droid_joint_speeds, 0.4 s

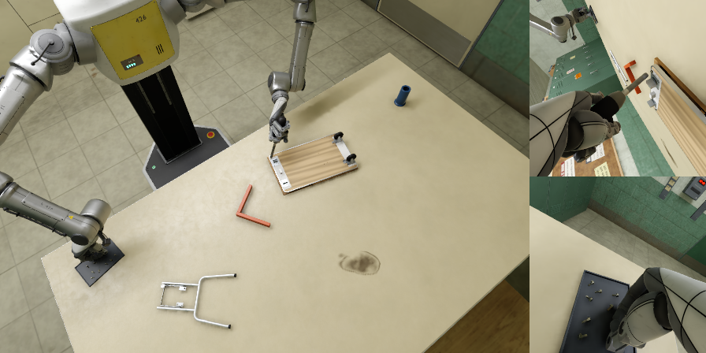R joints 60 71 -94 92 -124 76 -32, 510 -496 766, 9 2 -100, -12 -99 -4, 0, tips 19 45 123, 20 57 123, 7 47 75, -11 45 66. L joints 51 78 -104 106 -86 -46 80, 574 314 887, 97 12 -20, -12 99 -1, 0, tips 25 -81 121, 25 -84 101, 6 -55 88, -12 -42 79. Torso joints 738. Base. Camera 1122 -135 1894, -41 23 -88, 57 82 -5

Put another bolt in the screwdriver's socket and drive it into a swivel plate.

[0.04, 0.06, 0.01, 0.07, 0.02, 0.05, -0.01, 1.00, 0.000, 0.000, 0.000, 0.000, 0.000, 0.000, 0.000, 0.000, 0.000, 0.000, 0.000, 0.000, 0.03, 0.09, 0.01, 0.08, 0.00, 0.04, 0.01, 1.00, 0.000, 0.000, 0.000, 0.000, 0.000, 0.000, 0.000, 0.000, 0.000, 0.000, 0.000, 0.000, 0.000, 0.000, 0.000, 0.000]
